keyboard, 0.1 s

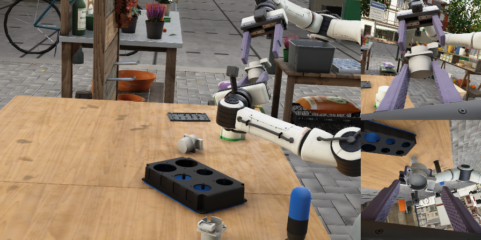R 238 274 1662, -15 52 -84, 87 -33 -36, 80. L 225 329 1604, 33 -15 93, 87 -33 -36, 42. Base. Camera 1363, 2 27 96, 100 -6 0

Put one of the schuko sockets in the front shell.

R> a1 f5 s8 L> x10
